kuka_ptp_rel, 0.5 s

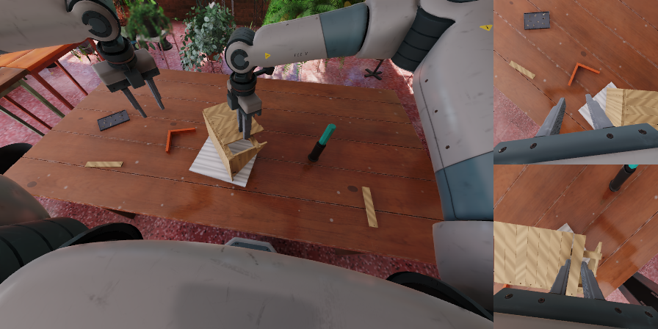R joints 102 6 -102 99 -79 78 -35, 526 82 198, 0 0 -100, -81 -58 0, 26. L joints 116 65 -108 123 91 -92 104, 516 390 268, 13 13 -98, 74 -67 1, 50. Torso joints 684. Base. Camera 124 13 634, 52 8 -85, 15 -99 0

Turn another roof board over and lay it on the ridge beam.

R: PTP_REL {A1 -0.06, A2 0.09, A3 -0.01, A4 -0.06, A5 0.00, A6 -0.01, A7 -0.15}
R: GRIP(0.2)
L: PTP_REL {A1 0.40, A2 10.27, A3 0.66, A4 -1.79, A5 4.97, A6 -2.66, A7 -2.56}
